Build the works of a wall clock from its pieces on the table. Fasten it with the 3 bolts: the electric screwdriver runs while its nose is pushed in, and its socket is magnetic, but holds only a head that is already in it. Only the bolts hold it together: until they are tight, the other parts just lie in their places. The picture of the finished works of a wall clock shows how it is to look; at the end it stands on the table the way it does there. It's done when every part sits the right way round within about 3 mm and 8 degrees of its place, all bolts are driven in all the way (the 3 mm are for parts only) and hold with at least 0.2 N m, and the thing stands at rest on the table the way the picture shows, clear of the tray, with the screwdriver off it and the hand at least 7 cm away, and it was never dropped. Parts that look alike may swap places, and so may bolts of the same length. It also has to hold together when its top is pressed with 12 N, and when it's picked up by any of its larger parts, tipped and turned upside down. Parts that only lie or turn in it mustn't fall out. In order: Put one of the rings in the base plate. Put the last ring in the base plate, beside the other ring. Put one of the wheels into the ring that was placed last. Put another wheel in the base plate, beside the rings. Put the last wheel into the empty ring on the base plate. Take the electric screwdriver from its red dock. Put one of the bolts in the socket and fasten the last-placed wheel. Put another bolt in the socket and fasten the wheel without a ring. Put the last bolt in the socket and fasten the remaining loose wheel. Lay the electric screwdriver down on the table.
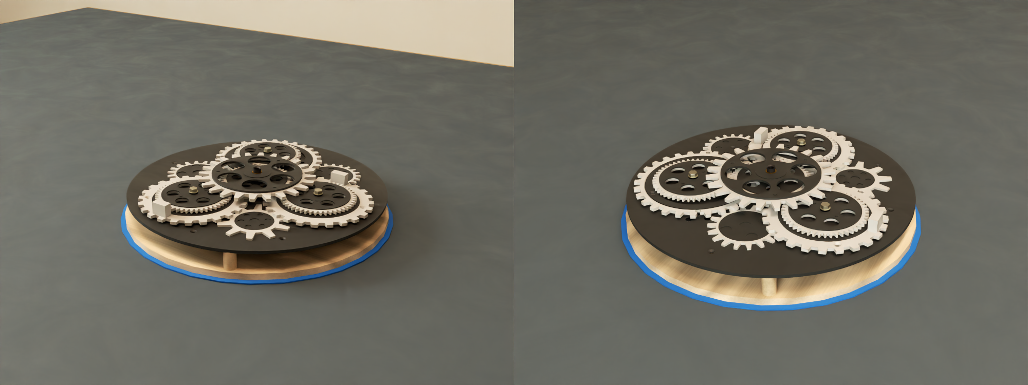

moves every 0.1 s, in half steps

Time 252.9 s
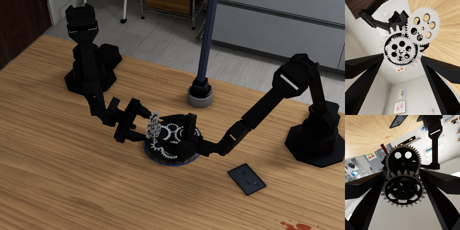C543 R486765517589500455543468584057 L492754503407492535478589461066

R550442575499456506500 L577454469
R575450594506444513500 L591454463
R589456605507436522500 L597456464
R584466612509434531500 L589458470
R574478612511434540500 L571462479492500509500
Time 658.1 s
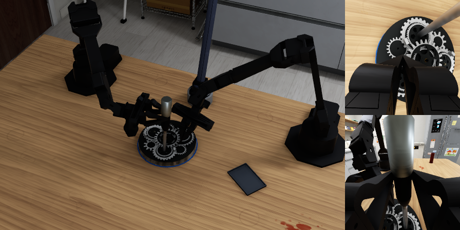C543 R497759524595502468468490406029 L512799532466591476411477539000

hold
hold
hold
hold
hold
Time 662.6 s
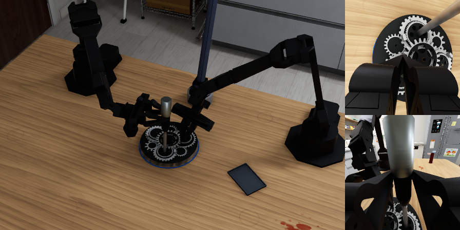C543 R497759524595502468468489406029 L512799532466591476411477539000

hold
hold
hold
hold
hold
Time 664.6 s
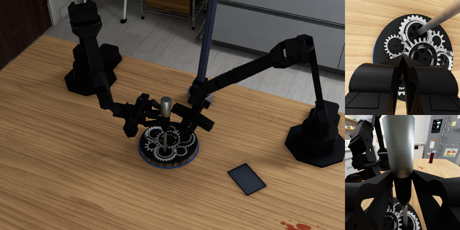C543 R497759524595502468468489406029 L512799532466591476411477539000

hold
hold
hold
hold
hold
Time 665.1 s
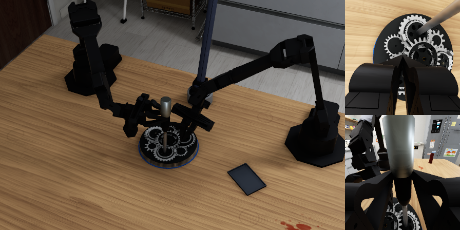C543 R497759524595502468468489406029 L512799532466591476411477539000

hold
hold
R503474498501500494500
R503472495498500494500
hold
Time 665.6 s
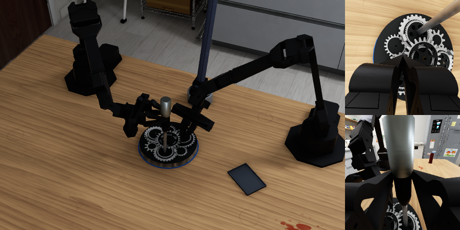C543 R497759524595502468468489406029 L512799532466591476411477539000

R505476493498500497500
R506478495 L495494494
L497496487
L498498478
L499500473
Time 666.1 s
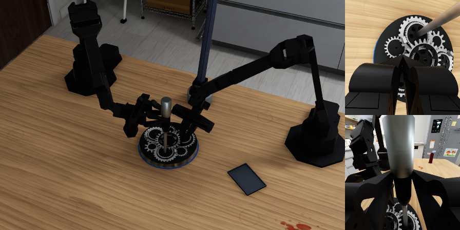C543 R497759524595502468468489406029 L512799531466591476411477539000

L502500470501500504500
L503500469
L505504471500500503500
L504504473
L502506480
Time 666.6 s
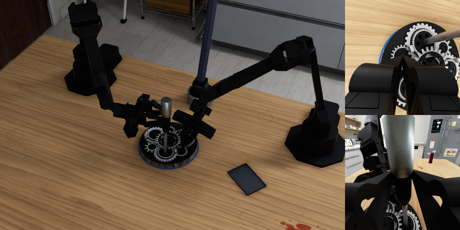C543 R497759524595502468468488406029 L513801525466591476411476539000

R500476500495500497500 L492480506499500506500
hold
hold
L489476506
hold
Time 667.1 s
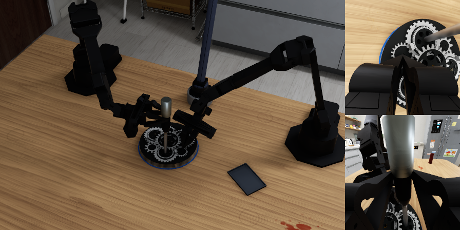C543 R497759524595502468468488406029 L513801526466591476411477539000

hold
hold
hold
hold
hold
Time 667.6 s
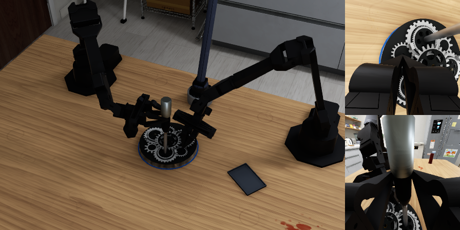C543 R497759524595502468468487406029 L513801526466591476411477539000

hold
hold
hold
R500476500498500497500
hold
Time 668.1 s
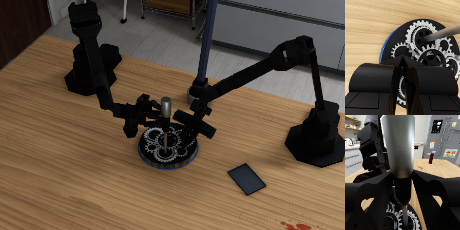C543 R497759524595502468468487406029 L513801526466591476411477539000

hold
hold
hold
hold
hold
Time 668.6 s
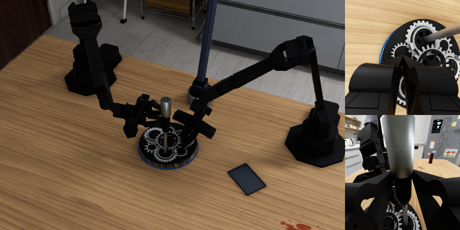C543 R497759524595502468468488406029 L513801526466591476411477539000

hold
hold
hold
hold
hold
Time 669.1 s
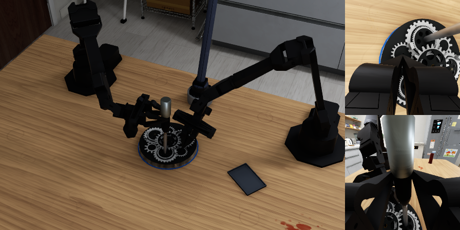C543 R497759524595502468468487406029 L513801526466591476411477539000

hold
hold
hold
hold
hold
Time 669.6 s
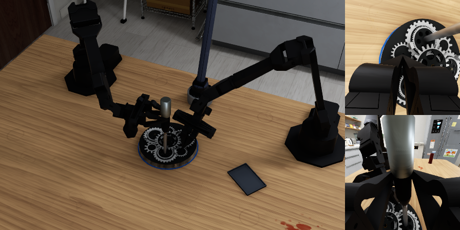C543 R497759524595502468468487406029 L513801526466591476411477539000

hold
hold
hold
hold
hold
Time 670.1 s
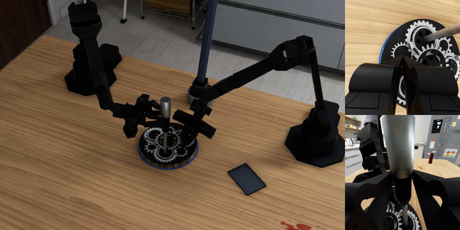C543 R497759524595502468468487406029 L513801526466591476411477539000

hold
hold
hold
hold
hold
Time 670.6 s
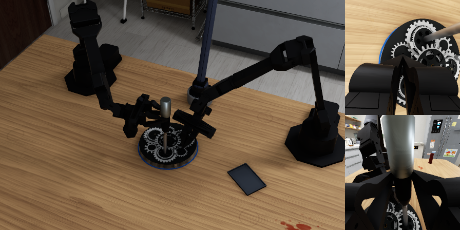C543 R497759524595502468468487406029 L513801526466591476411477539000

hold
hold
hold
hold
hold
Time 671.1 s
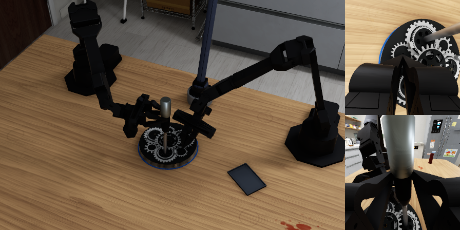C543 R497759524595502468468487406029 L513801526466591476411477539000

hold
hold
hold
hold
hold
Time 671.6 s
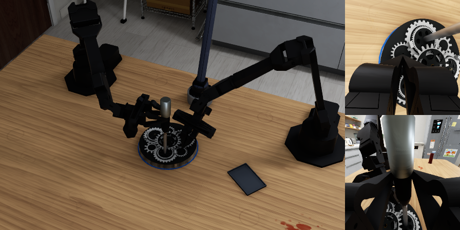C543 R497759524595502468468487406029 L513801526466591476411477539000

hold
hold
hold
hold
hold
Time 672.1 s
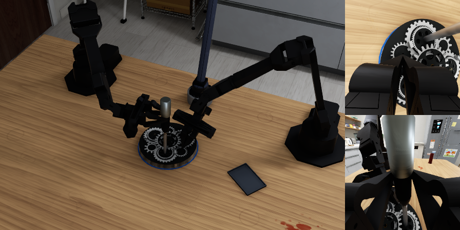C543 R497759524595502468468487406029 L513801526466591476411477539000

hold
hold
hold
hold
hold
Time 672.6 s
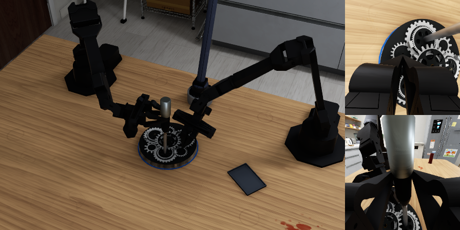C543 R497759524595502468468487406029 L513801526466591476411477539000

hold
hold
hold
hold
hold
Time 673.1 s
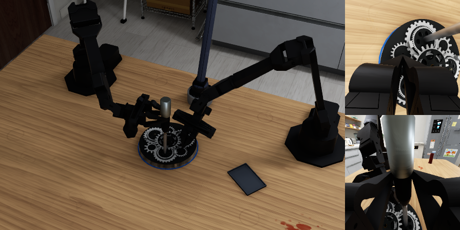C543 R497759524595502468468487406029 L513801526466591476411477539000

hold
hold
hold
hold
hold
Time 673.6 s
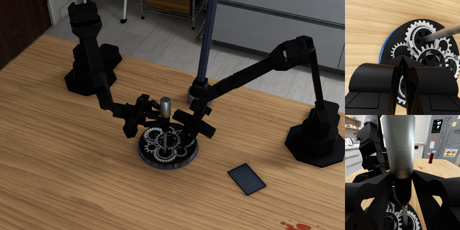C543 R497759524595502468468487406029 L513801526466591476411477539000

hold
hold
hold
hold
hold
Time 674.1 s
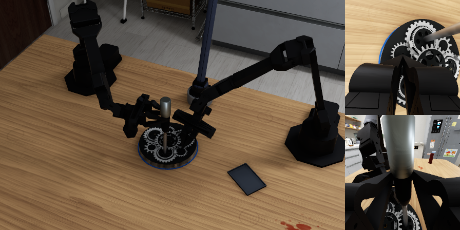C543 R497759524595502468468487406029 L513801526466591476411476539000

hold
R501476502
hold
hold
L493482501
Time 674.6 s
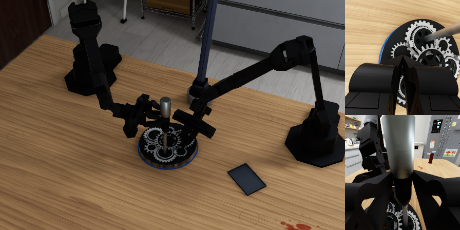C543 R497759524595502468468487406029 L513801526466591476411476539000

L494490499500502503500
L499498498500502500500
L501504494
L501508492500500500500
L501510492
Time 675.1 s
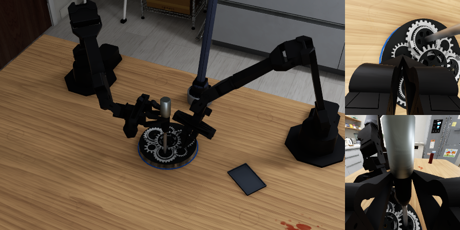C543 R497759524595502468468487406029 L513802526466591476411477539000

L501510494500498500500
L499510496
L500510497
L503512498
L505514496500500497500
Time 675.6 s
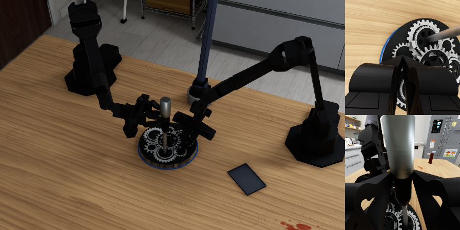C543 R497759524595502468468487406029 L513803526466591476411477539000

L506518498501498494500
L509520498
L512524498
L513526497501498492500
L513528497
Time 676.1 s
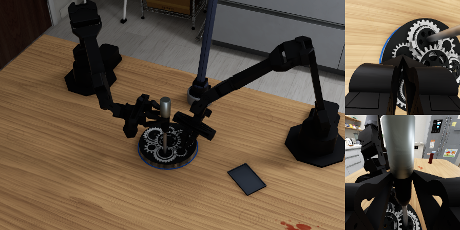C543 R497759523595502468468487406029 L513803526466591476411477539000

hold
L513530497
hold
hold
hold
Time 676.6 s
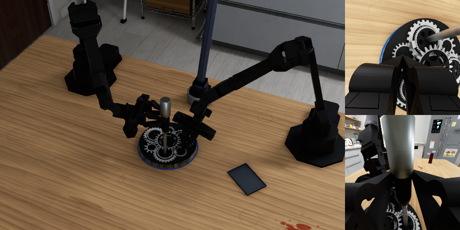C543 R497759523595502468468488406029 L513803526466591476411477539000

hold
hold
hold
hold
hold
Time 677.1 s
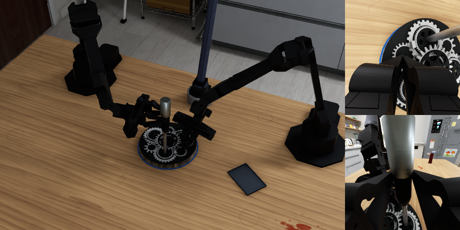C543 R497759523595502468468488406029 L513803526466591476411477539000

hold
hold
hold
hold
hold
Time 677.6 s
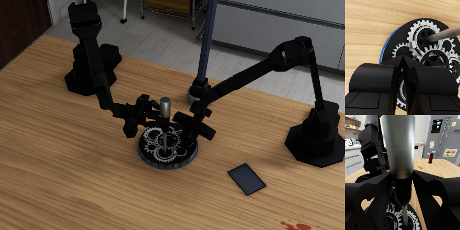C543 R497759523595502468468488406029 L513803526466591476411477539000

hold
hold
hold
hold
hold
